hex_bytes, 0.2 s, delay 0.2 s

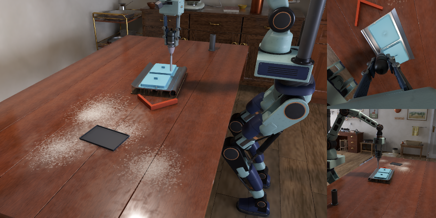R 36 334 1237, 0 100 1, -89 0 46, 36. Base. Camera 554, 0 49 87, 100 0 0

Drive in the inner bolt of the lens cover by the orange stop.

7FE7FE81780A807B2FCF3800800800
